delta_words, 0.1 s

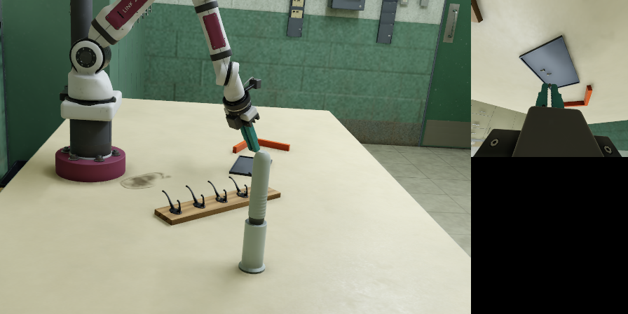R 81 426 1428, 34 84 41, -74 -3 68, 6. Camera 1252, 2 31 95, 100 -8 0

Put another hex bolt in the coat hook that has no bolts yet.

R right 3 up 5 near 30 tipnear 4 cw 1 tipleft 4 close 6
